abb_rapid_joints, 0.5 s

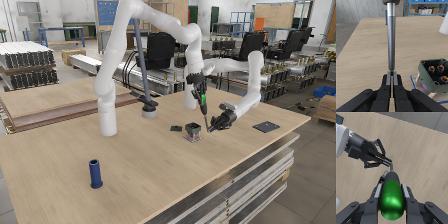R joints 37 24 17 85 -23 64 7, 502 -43 272, 6 28 -96, 35 -91 -24, 32. L joints -29 78 -56 92 -17 40 116, 514 35 91, -16 -91 -37, -99 17 0, 2. Camera 1218 -855 645, -71 59 -38, 64 77 1
T_ROB_R: MoveAbsJ [36.9,24.4,17.4,85.3,-23.2,63.9,7.4], vmax, fine, tool0;
T_ROB_R: g_MoveTo 32.3;
T_ROB_L: MoveAbsJ [-29.0,78.5,-56.2,92.2,-17.3,40.4,116.3], vmax, fine, tool0;
T_ROB_L: g_MoveTo 1.9;

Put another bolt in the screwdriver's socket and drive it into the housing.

T_ROB_R: MoveAbsJ [37.2,24.9,17.1,86.0,-23.4,62.6,7.4], vmax, fine, tool0;
T_ROB_R: g_MoveTo 22.8;
T_ROB_L: MoveAbsJ [-29.0,78.5,-56.2,92.2,-17.4,40.4,116.3], vmax, fine, tool0;
T_ROB_L: g_MoveTo 0.0;
